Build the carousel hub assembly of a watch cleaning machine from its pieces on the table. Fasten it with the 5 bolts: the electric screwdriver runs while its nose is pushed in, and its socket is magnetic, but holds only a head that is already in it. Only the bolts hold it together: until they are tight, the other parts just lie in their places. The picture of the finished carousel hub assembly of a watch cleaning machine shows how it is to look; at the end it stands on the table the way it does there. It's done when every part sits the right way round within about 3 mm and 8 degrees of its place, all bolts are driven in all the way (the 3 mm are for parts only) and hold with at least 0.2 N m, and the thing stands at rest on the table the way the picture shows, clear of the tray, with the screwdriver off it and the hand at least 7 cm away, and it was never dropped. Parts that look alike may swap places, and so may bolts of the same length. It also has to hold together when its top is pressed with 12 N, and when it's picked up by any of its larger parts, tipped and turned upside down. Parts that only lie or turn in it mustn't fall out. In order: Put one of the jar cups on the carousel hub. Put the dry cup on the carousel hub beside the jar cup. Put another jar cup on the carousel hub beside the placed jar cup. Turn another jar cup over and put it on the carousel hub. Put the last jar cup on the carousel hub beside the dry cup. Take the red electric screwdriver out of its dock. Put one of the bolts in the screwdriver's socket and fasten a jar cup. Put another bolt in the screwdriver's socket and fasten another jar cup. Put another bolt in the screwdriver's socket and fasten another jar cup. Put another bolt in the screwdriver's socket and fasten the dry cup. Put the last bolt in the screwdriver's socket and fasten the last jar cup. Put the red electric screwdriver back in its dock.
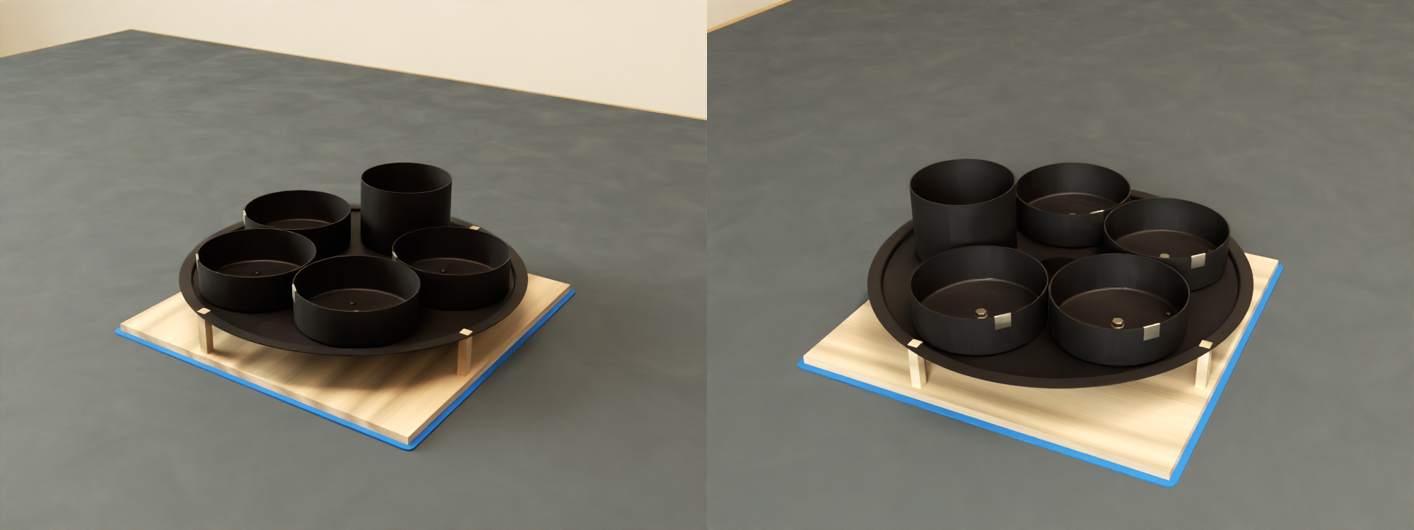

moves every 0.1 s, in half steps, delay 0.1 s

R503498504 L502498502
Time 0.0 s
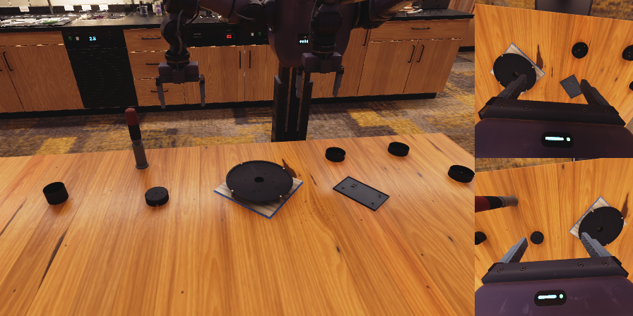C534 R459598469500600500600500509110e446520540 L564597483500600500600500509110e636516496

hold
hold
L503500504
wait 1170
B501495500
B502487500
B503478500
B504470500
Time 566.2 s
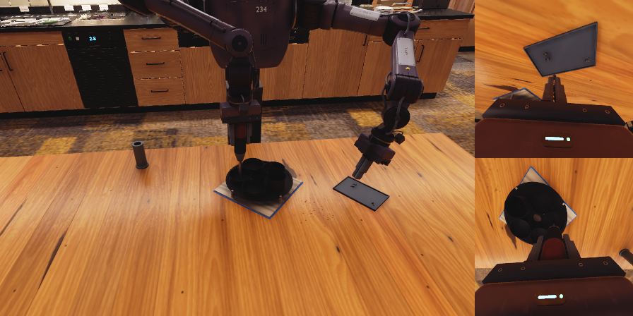C534 R503622452499600500402499480038e439520470 L593649444462592489527499404001e634553518

L468492515463562512500
R496506503 L466492515463562510500
L468492517461560508500
R498508502 L468492515457558509500
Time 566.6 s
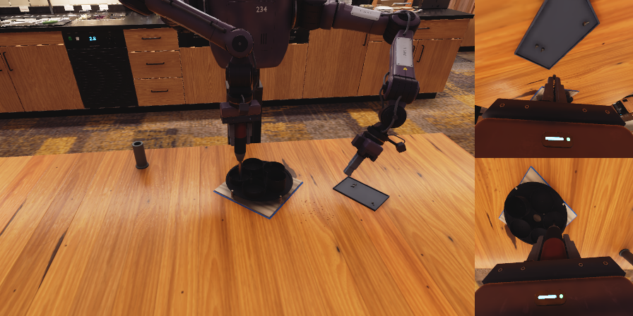C534 R503622452499600500402499480038e439520470 L586648447449585485480472406001e637553523

L466492515455558509500
L466492515453556509500
L468492513451554507500
L468492513448552506500
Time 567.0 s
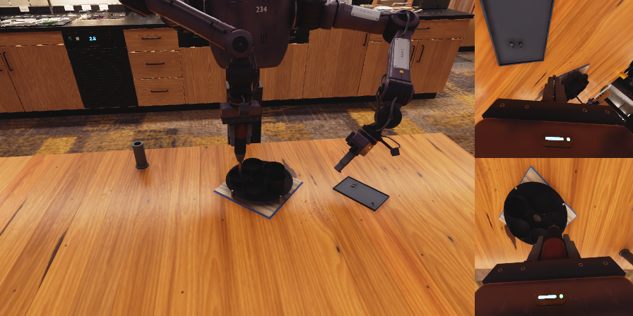C534 R503623452499600500402499480038e439520470 L579647450437575482448441438001e638553527

L468494515446550506500
L468494515444548506500
L470492515442546505500
L468492517442544503500e502498502
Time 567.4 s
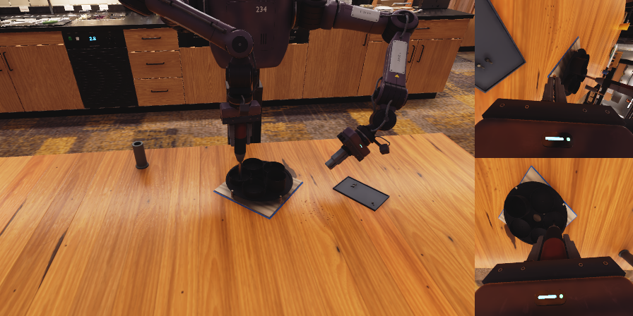C534 R503623452499600500402499480038e439520470 L573645453426564479436423490001e639554529

Re502504502 L468490517440542503500
L470488515438540503500
L470490517438538503500
L468492517436534504500
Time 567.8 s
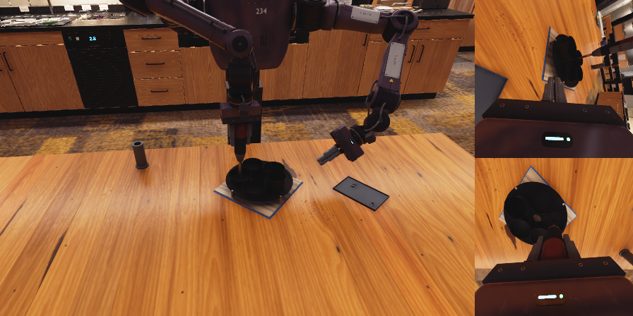C534 R503623452499600500402499480038e439520470 L566643456418552476443431545001e639554531

L468492517434532504500
L470490515434530502500
L470490515434528502500
L470492515436524502500
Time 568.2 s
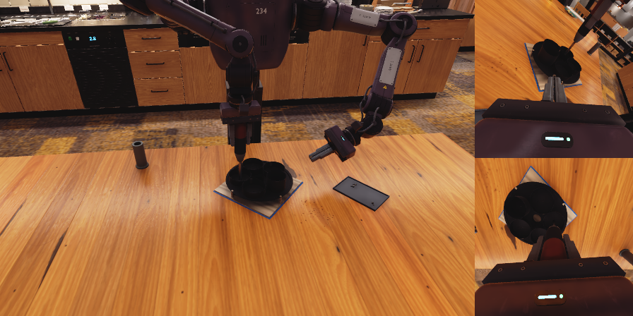C534 R503623452499600500402499480038e439520470 L559641459411538474460464584001e639556531

L474494512441518501500
L481494511460512500500
L491496507478506501500
L494498503490502501500
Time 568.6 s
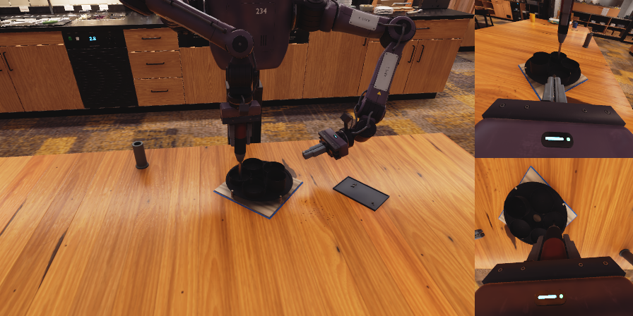C534 R503623452499600500402499480038e439520470 L555640462408527473472498596001e638559529

hold
L498498500
hold
hold
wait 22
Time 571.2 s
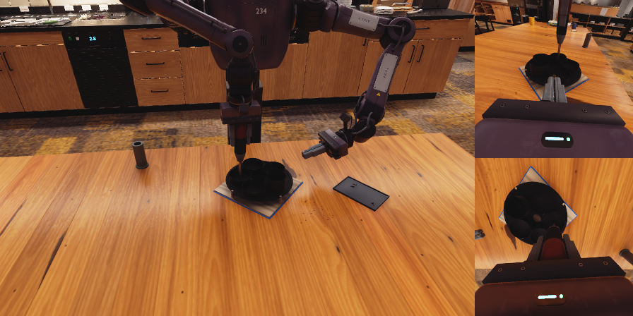C534 R503623452499600500402499480038e439520470 L555640462407526473472500596001e638560529

hold
hold
hold
hold
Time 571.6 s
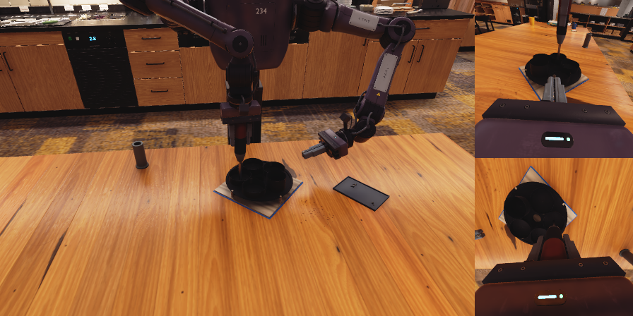C534 R503623452499600500402499480038e439520470 L555640462407526473472500596001e638560529

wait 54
R498504502
R498500502
R498492502
R498478502
R498462502
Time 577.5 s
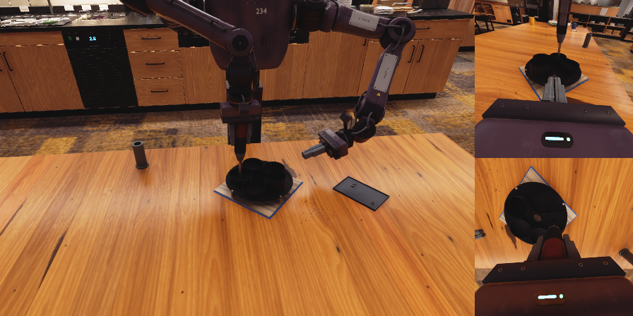C534 R503622452499600500402499480038e439519471 L555640462407526473472500596001e638560529

R498444502
R499440506
R507446505
R523456505
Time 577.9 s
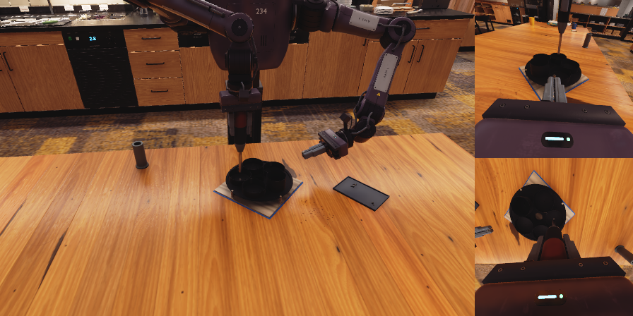C534 R503612452500600500402500480038e437515473 L555640462407526473472500596001e638560529

R550462511
R573466517e566482496
R588468521
R594468522
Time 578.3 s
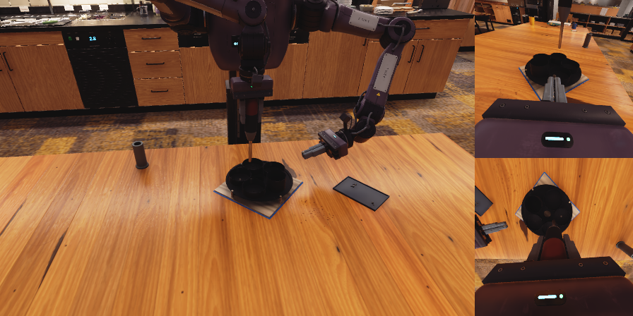C534 R513604454499600500402499480038e445510473 L555640462407526473472500596001e638560529

R595468524500498498500e586488507
R591468525e588474521
R588468521
R588470517
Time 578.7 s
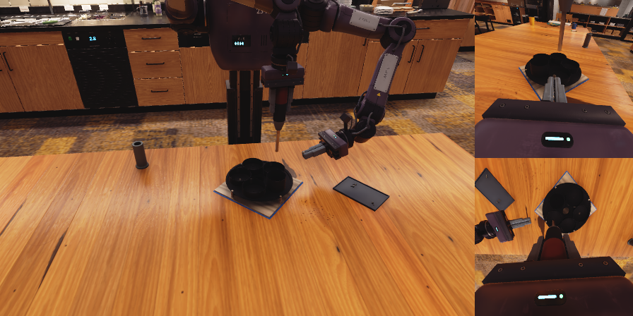C534 R535597458500600500402500480038e464506475 L555640462407526473472500596001e638559529

R577478517
R561486515
R534500511
R513510506
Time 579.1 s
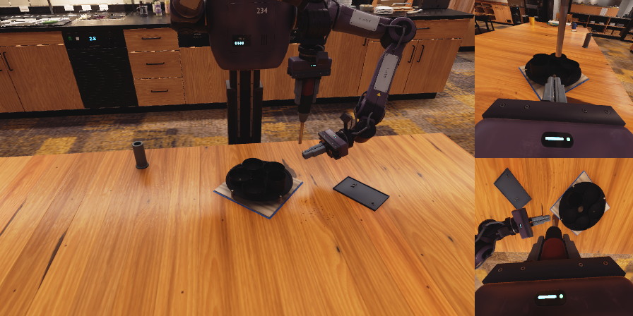C534 R553593462500600500402500479038e481506480 L555641462407526473472500596001e638559529

R500508502
hold
hold
R499496504
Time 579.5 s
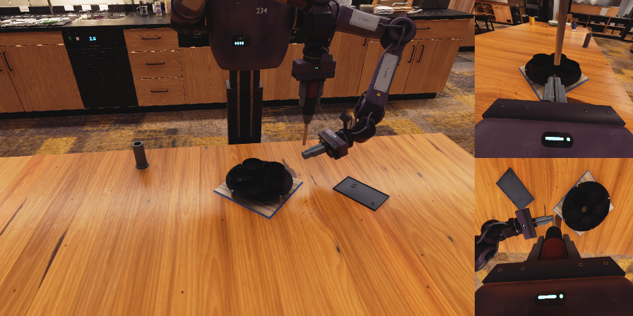C534 R554595462500600500402500480038e482508480 L555640462407526473472500596001e638559529

hold
hold
hold
hold
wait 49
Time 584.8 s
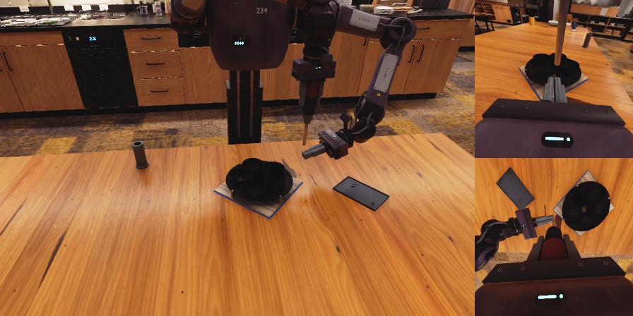C534 R555595462500600500402500479038e483508480 L555640462407526473472500596001e638559529

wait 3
R498498502
R498502502
R498510502
R498518500e508508499
R496520501
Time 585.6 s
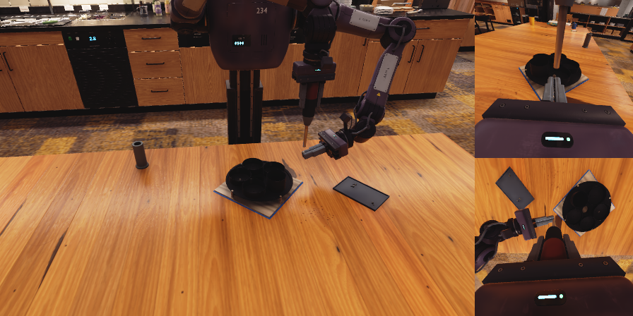C534 R555597462500600500402500480038e483509480 L555640462407526473472500596001e638559529

R496516501
R498508502 L498496502
R498502502
R496500503500492500500 L498498502
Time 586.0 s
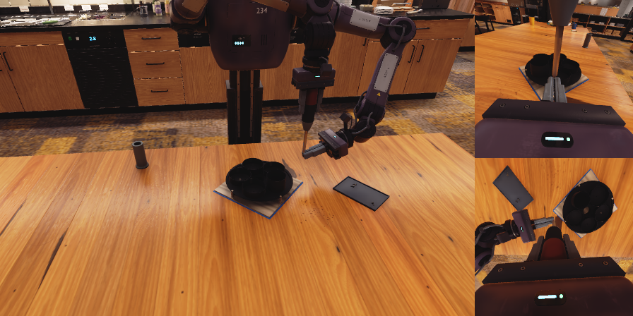C534 R555601462500600500402500479038e484510479 L555640462407526473472500596001e638559529

R496498503500480500500
R496498503498462500500
R496498503498444500500
R496498503500436500500
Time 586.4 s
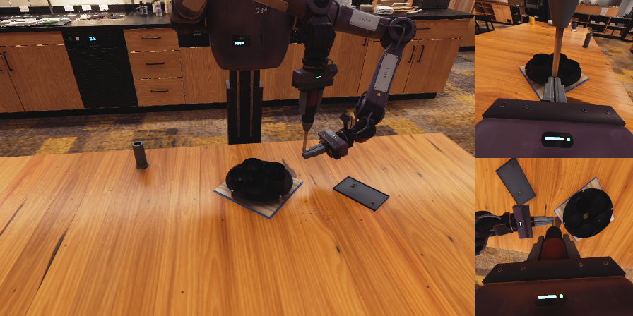C534 R555601462500600500409500458038e484509480 L555641462407526473472500596001e638559529

R496498503500432500500
R496498503500432500500
R498498502500432500500
R498498502500432500500
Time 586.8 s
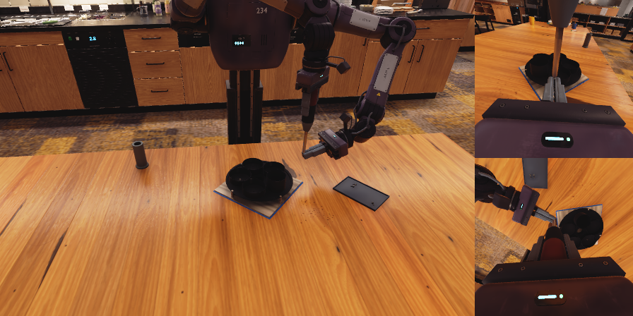C534 R555602462500600500442500419038e484506482 L555640462407526473472500596001e638559529

R499496504500432500500e504502501
R497496505500432500500
R496496503500432500500e502506498
R496496503500440500500
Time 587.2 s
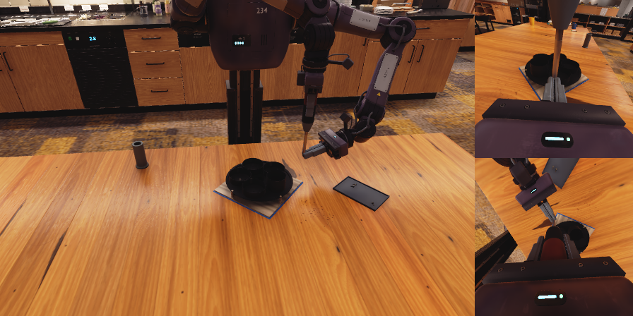C534 R555602462500600500491500400038e485504484 L555640462407526473472500596001e638559529

R496496503502456500500
R496496503502472500500
R497496505500488500500
L498498502
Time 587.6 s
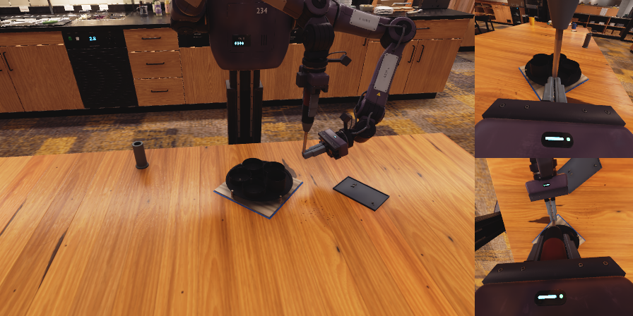C534 R555602462500600500520500402038e485504484 L555640462407526473472500596001e638559529

hold
hold
hold
hold
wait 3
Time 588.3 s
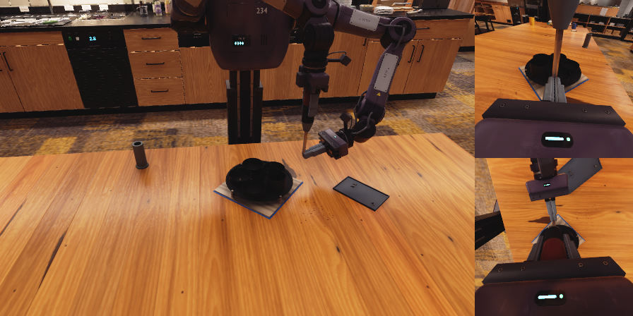C534 R555602462500600500520500402038e485504484 L555640462407526473472500596001e638559529

hold
hold
hold
hold
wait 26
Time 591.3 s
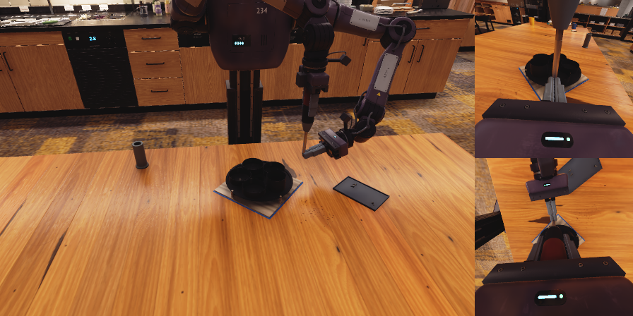C534 R555602462500600500520500402038e485504484 L555640462407526473472500596001e638559529

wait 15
L498500502500500498514
hold
L498498502
hold
hold
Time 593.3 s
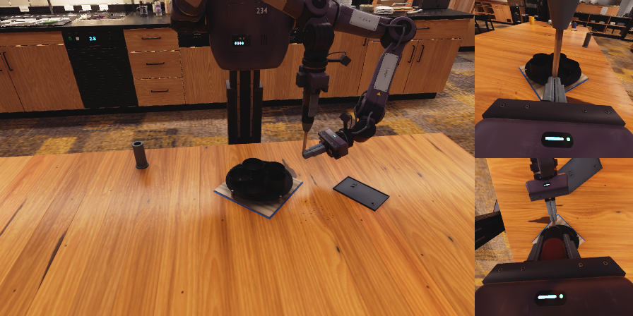C534 R555602462500600500520500402038e485504484 L555640462407527473472500596001e638559529

hold
hold
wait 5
R496494501 L500498502
R489490496 L513496504502500500500
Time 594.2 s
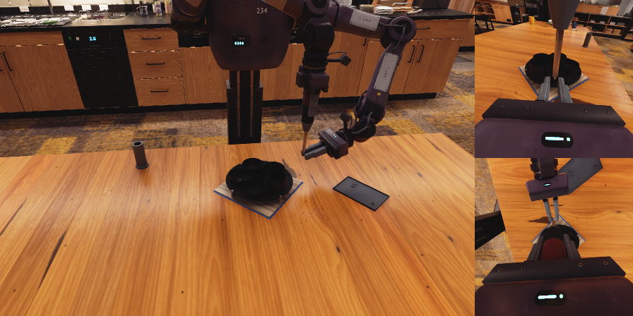C534 R555602462500600500520500402038e485504484 L555640462407527473472500596015e638559529

R474488488 L527492506508498501500
R447492474 L544488508520494501500
R423498459 L551490502536490499500
R410504451 L539496492552484498500
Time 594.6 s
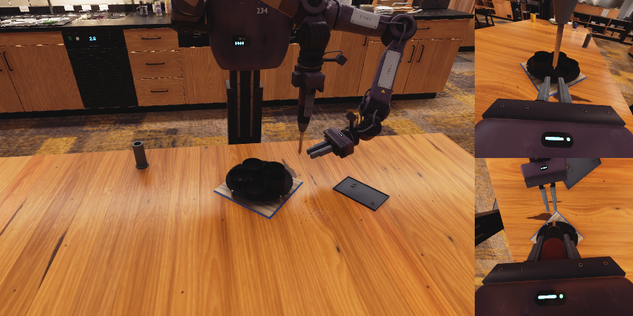C534 R549601458500600500520500402038e480502483 L561639463408528473470493595015e639557533

R405508448 L526500482562478499500
R405508448 L519504481564474498500
R409506449 L519504481564472496500
R418506450 L517504481562470497500
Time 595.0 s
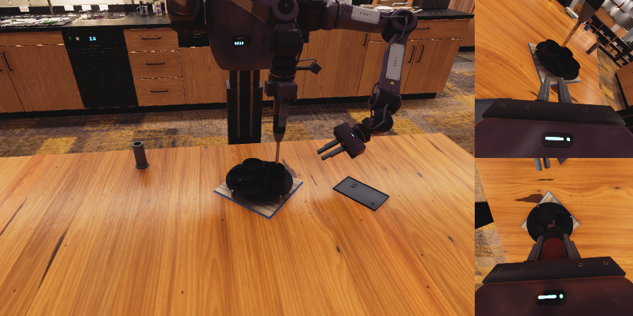C534 R529603447500600500520500402038e466501479 L568639459412541475456453577015e640554535

R431510458 L517504481562468497500
R454522475 L517504481560464497500
R476536489e488534477 L520504483560462495500e497492480
R491542497 L520504483558460495500
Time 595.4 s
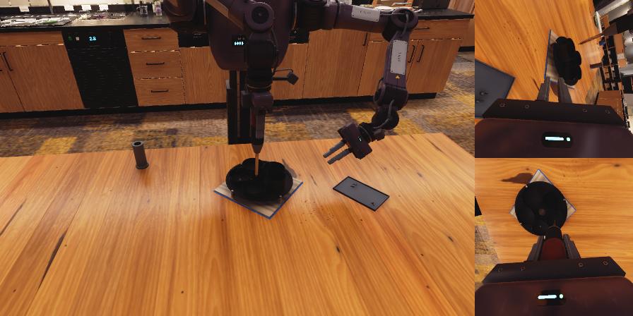C534 R514607437500600500520500402038e457502478 L573641455419554477441427534015e640553533

R496542501 L521502481556458496500
R497528505 L522504483556458496500
R499510504 L519504481554456494500
R496500503 L519504481552452494500
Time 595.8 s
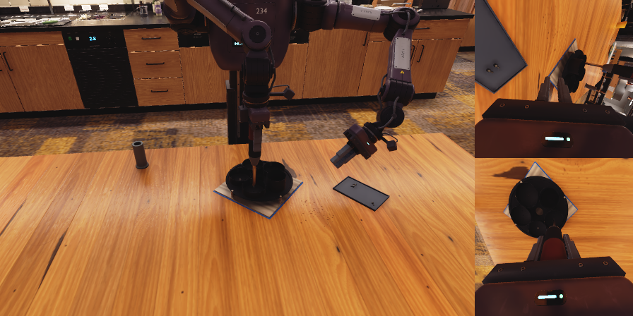C534 R513616436500600500520500402038e457508474 L578642450428566479437425480015e639552530

L518504483549450493500
L519504481547450493500
L521504481547448493500
L522504483545446491500
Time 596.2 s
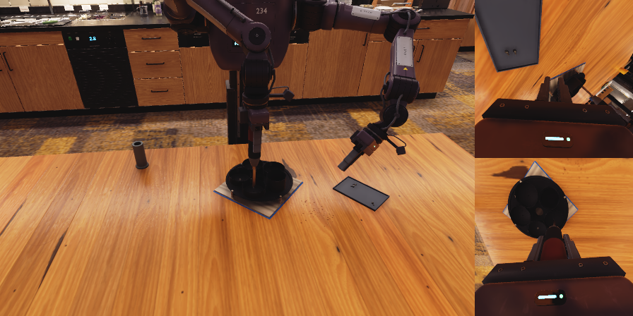C534 R513617437500600500520500402038e457509474 L583644446439577482451445433015e638552525

L522502483541444492500e487496466
Re499508496 L522502483541442490500
L519502481539442490500e484502462
L518504483537440490500
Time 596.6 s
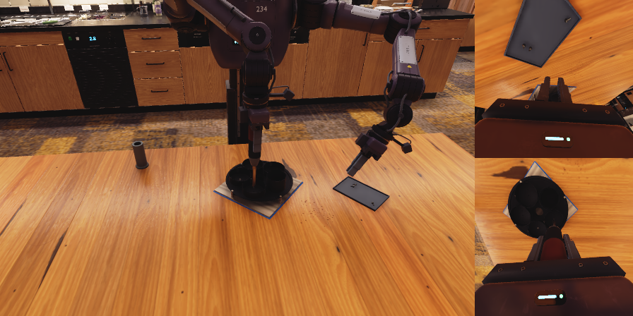C534 R513616436500600500520500402038e457509473 L588645441451586486485475404015e635552519

L519502481533438489500
L520506483530438487500
R499496504 L520502483530438487500
L520502483528436488500
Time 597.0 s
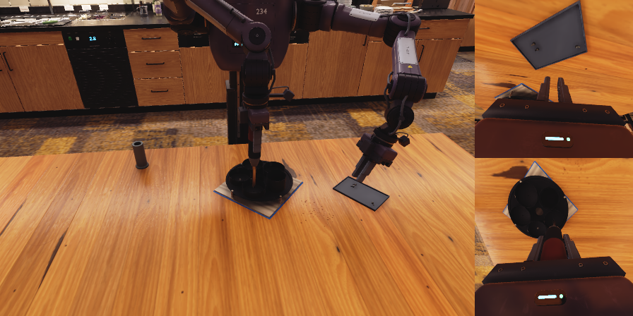C534 R513616436500600500520500402038e456510473 L593646437463592489530500405015e632553513

L519502481524436486500
L520502483522436485500
L520500483520434485500e470500460
L519500481518434483500
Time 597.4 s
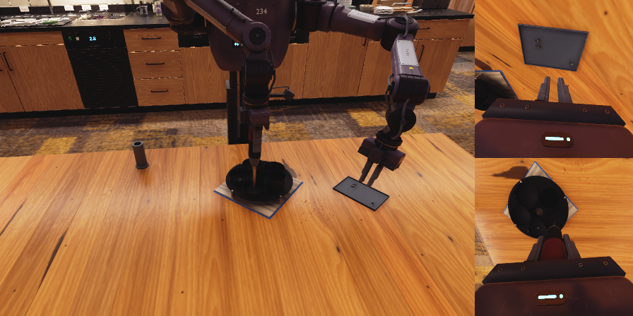C534 R513617437500600500520500402038e456510473 L598647432477597493572512432015e628554506

L521504481514434484500
L520518483512434484500
L520532485509438482500
L514544488506450485500
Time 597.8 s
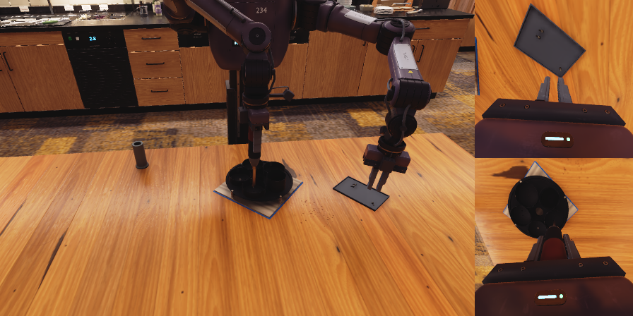C534 R513617437500600500520500402038e456509473 L603649427491600497597508478015e621556498

L509546493502466490500
L504532497501482496500
L500514502
L501502504
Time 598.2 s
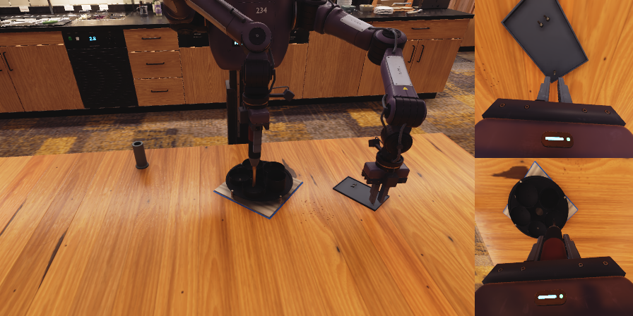C534 R513617437500600500520500402038e456509473 L605659425499600500600501505015e615561493

hold
hold
hold
hold
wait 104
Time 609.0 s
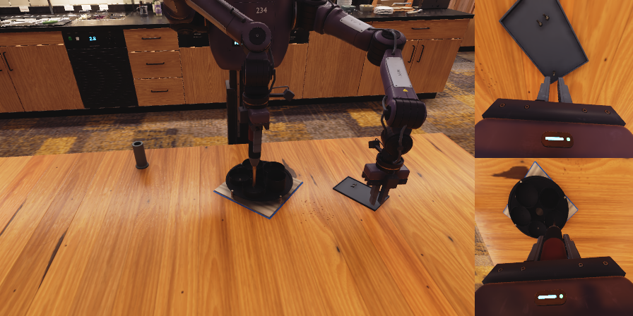C534 R513617437500600500520500402038e456509473 L606659425499600500600501506015e614561493

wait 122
L497498505500500498496
R498502502 L496500513
R498506502 L495502523500498500500
R498506502 L497508521500498500506
R498502502 L498514514
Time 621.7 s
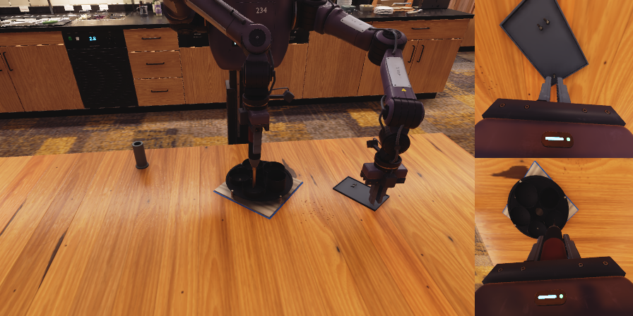C534 R513618437500600500520500402038e457510473 L605660427500600500600500506011e616562495

R498502502 L497514509
R498504502 L497512505
R499504504 L496508503
R497502505e497516494
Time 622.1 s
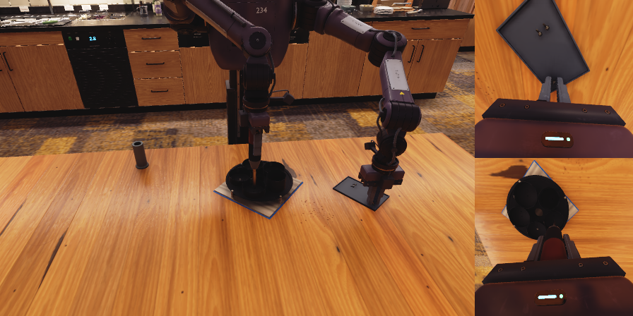C534 R513619437500600500520500402038e457511472 L605663429500600500600500506011e616563496

R496500503 L499498504e495496495
Re497516492
hold
hold
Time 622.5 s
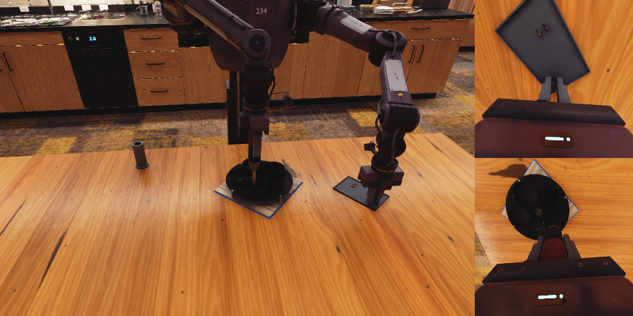C534 R513620437500600500520500402038e456513471 L605664429500600500600500506011e617563496

hold
L496498503498500500489
hold
L498498502500500500500
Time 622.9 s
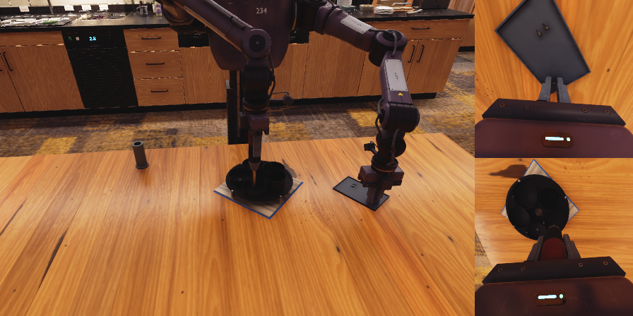C534 R513620437500600500520500402038e455514471 L605664429500600499600500506011e617563496

hold
hold
hold
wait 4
L497498507
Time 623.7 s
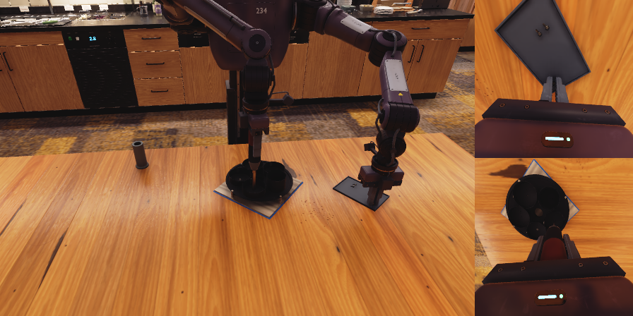C534 R513620437500600500520500402038e455514471 L605664429500600500600500506006e617563496

L498496512
L499496518
L499496518
L499498518
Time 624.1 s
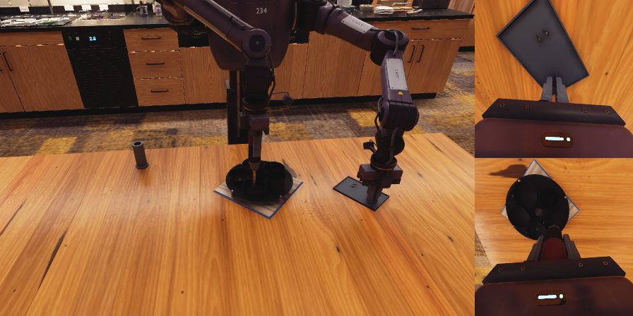C534 R513620437500600500520500402038e455514471 L605664431500600499600500506006e618562497

L497498519
L496500515500500500514
L497500509500500500504
hold
